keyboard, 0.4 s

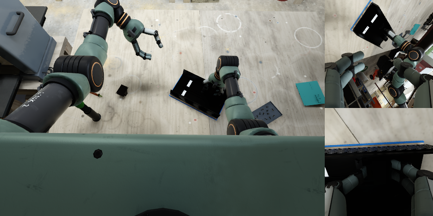R 272 781 405, 1 100 0, 87 -1 -50, 36, tips 0 -26 145, 12 27 146, -12 27 146. L -37 551 480, 69 65 -30, 72 -64 27, 53, tips 0 36 145, 12 -35 146, -12 -34 146. Base. Camera 830, 0 93 36, 100 0 0

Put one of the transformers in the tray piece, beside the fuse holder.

R> f2 w1 x15
